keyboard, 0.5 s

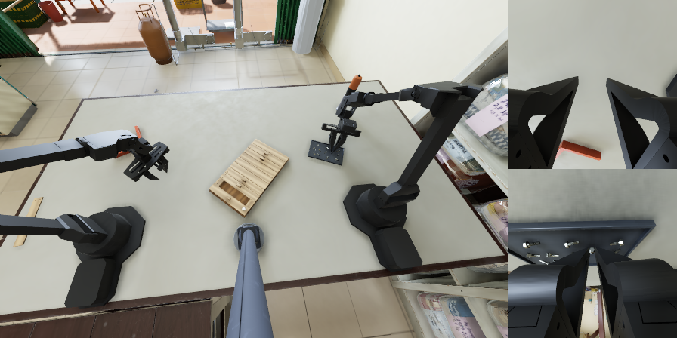R 349 635 465, -17 80 -57, 96 0 -28, 6. L -351 588 318, -1 100 0, -53 0 -85, 34. Head -6 60. Camera 652, 0 87 50, 100 0 0

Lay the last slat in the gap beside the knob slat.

R> x4 L> a107 w40 q50 x1
